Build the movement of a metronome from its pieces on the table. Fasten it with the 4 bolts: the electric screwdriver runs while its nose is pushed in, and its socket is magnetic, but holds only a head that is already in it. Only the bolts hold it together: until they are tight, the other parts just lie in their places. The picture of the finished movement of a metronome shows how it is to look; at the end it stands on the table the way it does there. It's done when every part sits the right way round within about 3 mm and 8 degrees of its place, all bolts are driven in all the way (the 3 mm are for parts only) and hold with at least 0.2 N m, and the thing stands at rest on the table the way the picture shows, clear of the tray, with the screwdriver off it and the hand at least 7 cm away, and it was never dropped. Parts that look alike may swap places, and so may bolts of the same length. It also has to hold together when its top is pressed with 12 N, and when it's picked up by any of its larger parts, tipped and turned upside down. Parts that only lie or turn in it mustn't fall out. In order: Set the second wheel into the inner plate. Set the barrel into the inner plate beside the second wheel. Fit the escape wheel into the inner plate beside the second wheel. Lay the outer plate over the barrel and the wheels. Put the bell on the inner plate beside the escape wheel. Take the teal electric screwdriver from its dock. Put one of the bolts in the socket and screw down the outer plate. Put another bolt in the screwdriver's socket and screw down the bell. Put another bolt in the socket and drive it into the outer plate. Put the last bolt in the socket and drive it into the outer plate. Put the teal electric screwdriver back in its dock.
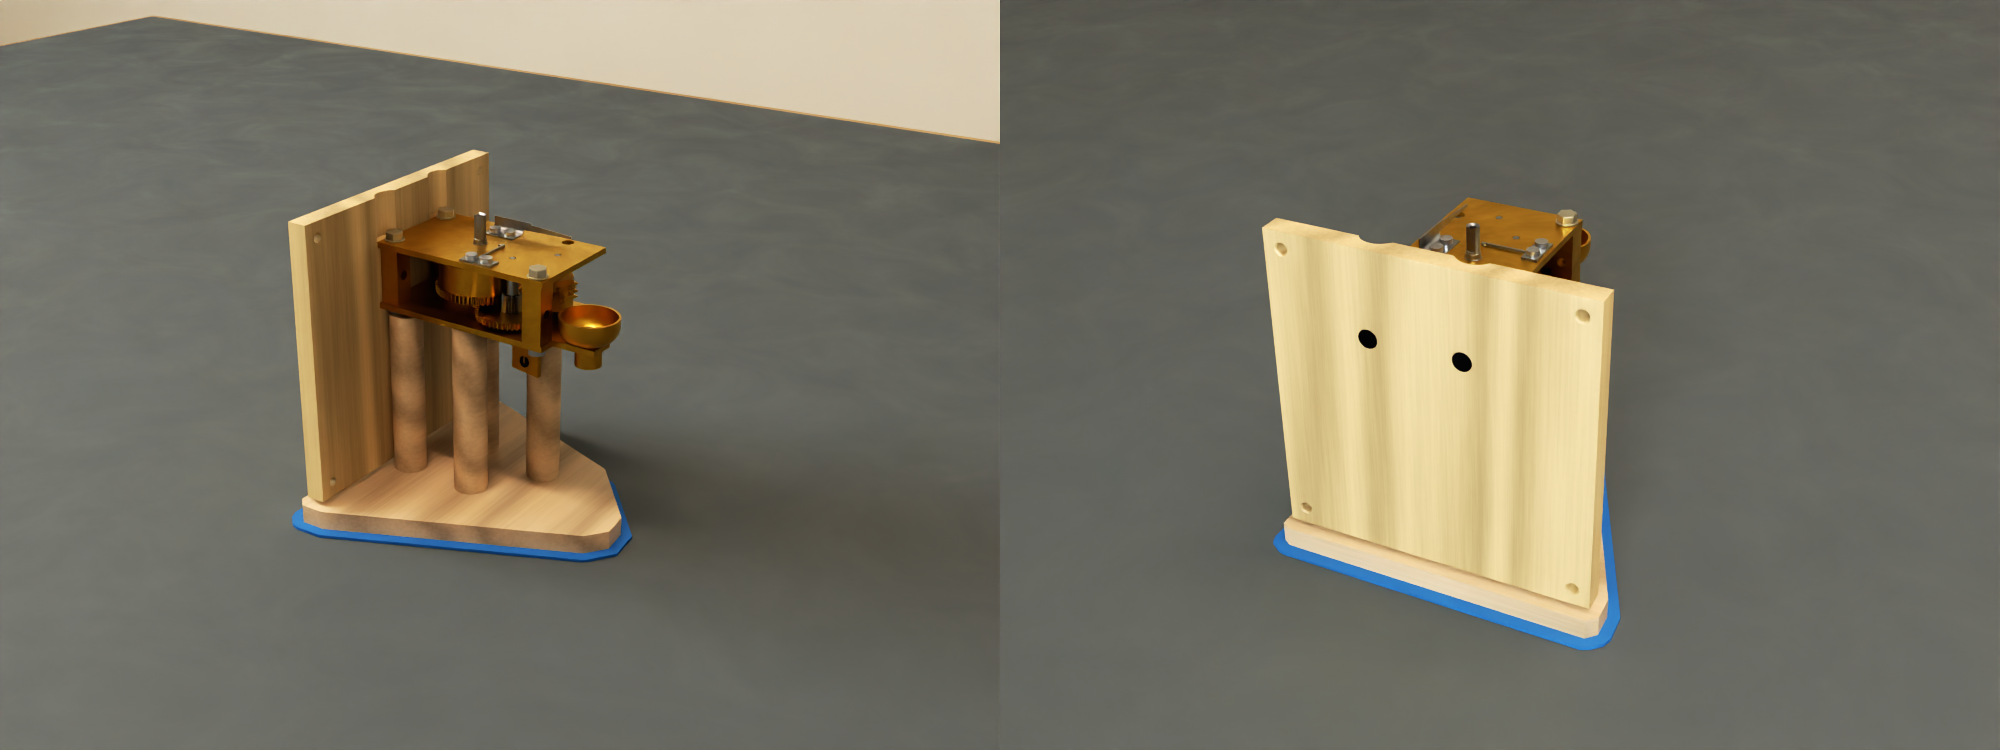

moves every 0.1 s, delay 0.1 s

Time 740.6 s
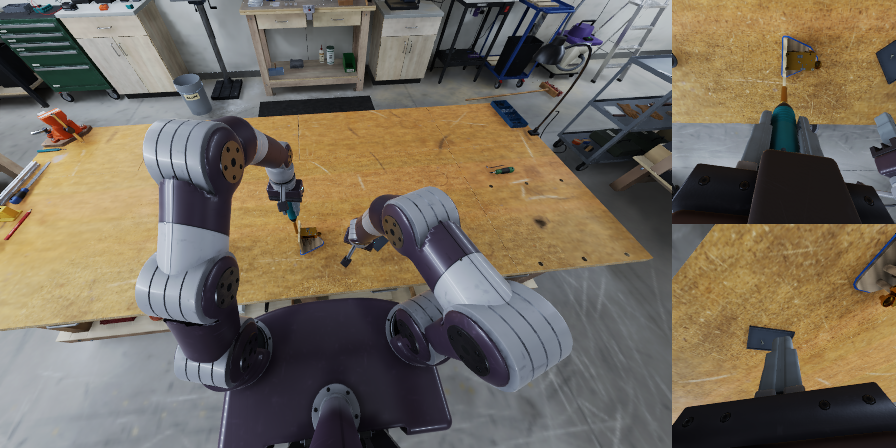C557 R518688346506593536405494532000e530574295 L466654359499600499599501488029e456552305

R448502506514480498500e478512497 L541528518501512500500
R443499507515480499500e476513497 L532528515501509500500e520525522
R442498506515482499500e475514497 L522526510500506499500
R443497506516482500500e474514499 L512522505501504499500
R448498506515484500500e473515501 L503517501
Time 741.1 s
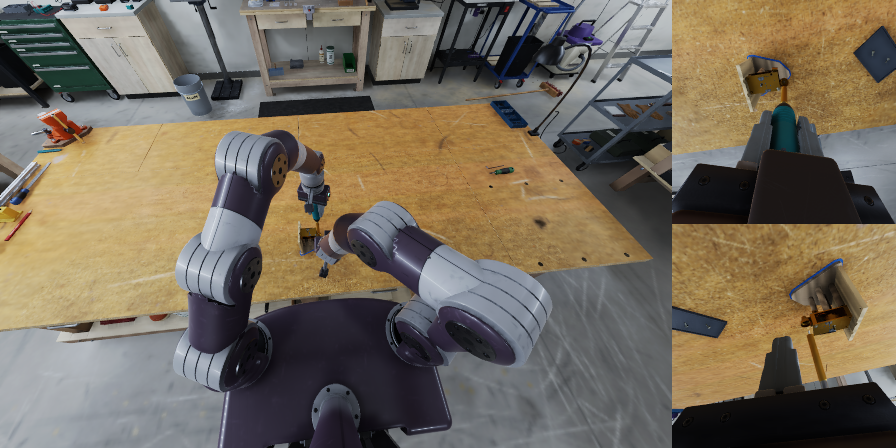C557 R490688350494581558400495497000e517579292 L483667367500600499596500472029e467563316

R448498506515485500500e471515503 L500509500
R451501504513487500500 L499504499e501502506
R460505505511490501500 L499501499
R471509507508493501500
R484513507
